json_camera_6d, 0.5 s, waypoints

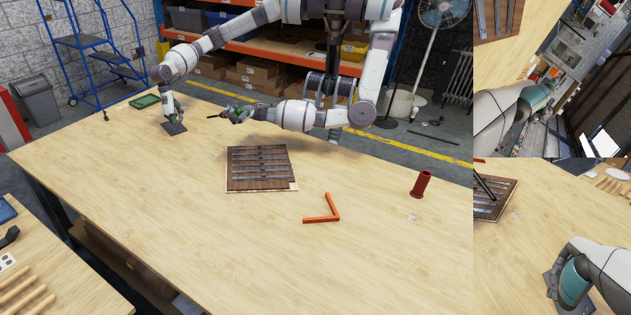R -289 -197 1577, 38 49 78, -22 87 -44, 0, tips 24 49 133, 28 65 135, 9 54 84. L -35 -234 1226, -54 -52 -66, 38 -85 36, 0, tips 85 -116 98, 31 -59 99, 7 -53 92. Base. Camera 844, -3 -80 -60
{"right": {"position": [-0.289, -0.197, 1.577], "rotation": [0.898, 0.003, -0.440, -0.219, 0.871, -0.441], "gripper": 0.000, "thumb": [0.024, 0.049, 0.133], "index": [0.028, 0.065, 0.135], "middle": [0.009, 0.054, 0.084]}, "left": {"position": [-0.035, -0.234, 1.226], "rotation": [0.751, 0.058, -0.658, 0.380, -0.853, 0.358], "gripper": 0.000, "thumb": [0.085, -0.116, 0.098], "index": [0.031, -0.059, 0.099], "middle": [0.007, -0.053, 0.092]}, "base": [0.000, 0.000, 0.000]}

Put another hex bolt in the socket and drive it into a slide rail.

{"right": {"position": [-0.267, -0.193, 1.557], "rotation": [0.785, 0.153, -0.600, -0.349, 0.910, -0.225], "gripper": 0.000, "thumb": [0.024, 0.052, 0.132], "index": [0.028, 0.064, 0.134], "middle": [0.009, 0.054, 0.084]}, "left": {"position": [-0.036, -0.235, 1.226], "rotation": [0.750, 0.060, -0.658, 0.381, -0.854, 0.355], "gripper": 0.000, "thumb": [0.083, -0.117, 0.098], "index": [0.031, -0.058, 0.095], "middle": [0.007, -0.054, 0.089]}, "base": [0.000, 0.000, 0.000]}
